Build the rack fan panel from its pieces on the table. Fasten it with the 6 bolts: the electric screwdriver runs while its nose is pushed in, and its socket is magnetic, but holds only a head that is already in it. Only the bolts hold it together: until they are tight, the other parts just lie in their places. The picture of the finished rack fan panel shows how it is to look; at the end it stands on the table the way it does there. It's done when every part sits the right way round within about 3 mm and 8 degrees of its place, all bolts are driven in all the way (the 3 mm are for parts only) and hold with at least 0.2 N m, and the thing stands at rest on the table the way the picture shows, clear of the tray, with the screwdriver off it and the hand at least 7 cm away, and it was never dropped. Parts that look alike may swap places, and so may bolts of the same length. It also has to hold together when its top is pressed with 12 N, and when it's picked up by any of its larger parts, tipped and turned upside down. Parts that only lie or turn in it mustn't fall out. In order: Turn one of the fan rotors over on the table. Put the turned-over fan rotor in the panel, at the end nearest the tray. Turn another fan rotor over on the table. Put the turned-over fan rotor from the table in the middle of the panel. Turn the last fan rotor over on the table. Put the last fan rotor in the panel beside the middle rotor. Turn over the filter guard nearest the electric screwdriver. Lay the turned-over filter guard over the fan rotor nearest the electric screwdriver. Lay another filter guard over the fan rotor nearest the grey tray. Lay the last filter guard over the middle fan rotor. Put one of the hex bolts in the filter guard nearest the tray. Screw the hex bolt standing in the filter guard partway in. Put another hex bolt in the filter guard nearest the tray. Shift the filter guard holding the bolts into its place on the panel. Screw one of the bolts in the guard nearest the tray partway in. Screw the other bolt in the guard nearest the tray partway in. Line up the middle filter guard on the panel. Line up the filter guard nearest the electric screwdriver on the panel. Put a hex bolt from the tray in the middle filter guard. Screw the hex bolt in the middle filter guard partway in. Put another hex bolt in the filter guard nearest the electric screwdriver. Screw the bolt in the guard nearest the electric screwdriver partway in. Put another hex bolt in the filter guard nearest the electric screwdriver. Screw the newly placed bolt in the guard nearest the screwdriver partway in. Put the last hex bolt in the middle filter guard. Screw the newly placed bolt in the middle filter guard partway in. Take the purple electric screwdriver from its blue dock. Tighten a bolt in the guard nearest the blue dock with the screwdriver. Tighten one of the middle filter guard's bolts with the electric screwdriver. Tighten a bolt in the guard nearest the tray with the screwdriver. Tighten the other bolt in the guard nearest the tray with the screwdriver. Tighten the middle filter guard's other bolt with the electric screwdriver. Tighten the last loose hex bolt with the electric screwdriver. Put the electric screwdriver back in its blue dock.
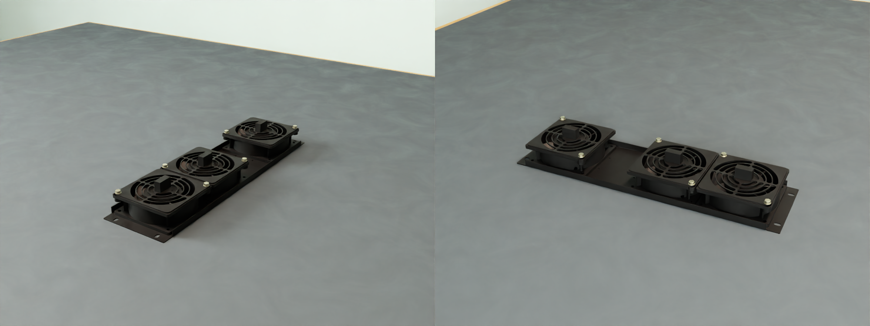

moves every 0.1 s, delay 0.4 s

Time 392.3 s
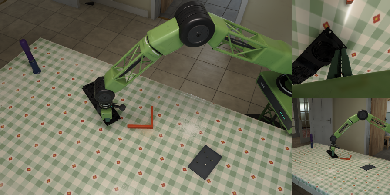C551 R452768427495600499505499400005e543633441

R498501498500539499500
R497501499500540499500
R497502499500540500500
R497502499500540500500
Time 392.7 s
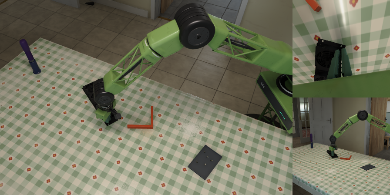C551 R452768425495600501450499414005e543634439

R497502499499540500500
R497502500499541501500
R497502500500541500500
R497502500500542500500
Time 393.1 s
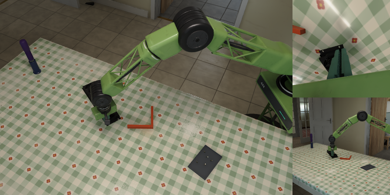C551 R451768424498600504410500456005e542636437

R497502501500543500500
R497502502500543500500
R498503502500543500500
R498502502500543501500
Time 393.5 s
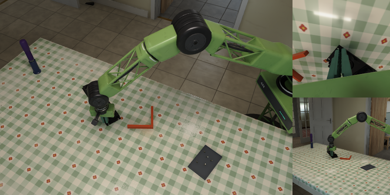C551 R449768423501600505401501516005e541639437

R498503502500538500500
R498503501500531500500
R499503501500519500500
hold
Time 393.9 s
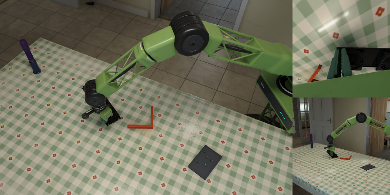C551 R448768424504600503425501566005e540641438

R499503500500501500500
hold
hold
hold
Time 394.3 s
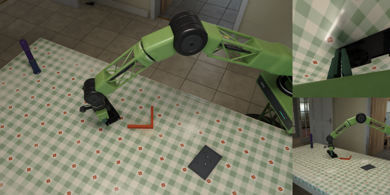C551 R447768425505600502463500593005e539642439

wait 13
R499502500
R499501500
R499500499
hold
hold
hold
hold
hold
hold
hold
hold
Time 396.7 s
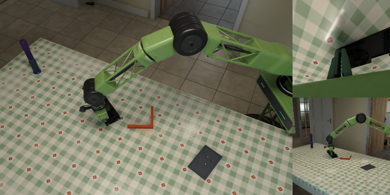C551 R447768425506600502463500593005e539642439

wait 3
R500500500500500501514
R500500500500500501505
R500500500
hold
R500499500
R500498500
R500497500500500500509
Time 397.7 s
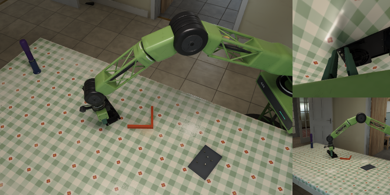C551 R447768424505600502463500593012e539642439

R501496500
R501497500
R501497500499492499500
R502497500499482499500
